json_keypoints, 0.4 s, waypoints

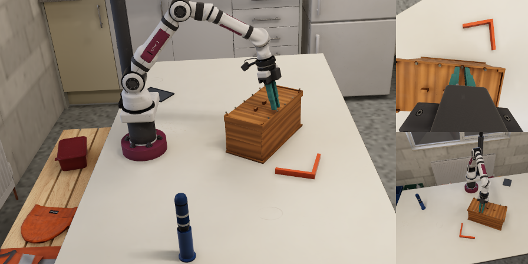R 489 -20 173, 19 -13 -97, -54 -84 0, 12. Camera 363 -1603 975, -8 87 -49, 100 5 -8
{"arm": {"points": [465.4, -4.9, 289.6, 497.4, -6.6, 172.8, 480.0, -33.8, 172.9]}}

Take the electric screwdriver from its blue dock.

{"arm": {"points": [464.5, -3.4, 298.8, 496.4, -5.1, 182.0, 479.0, -32.2, 182.1]}}
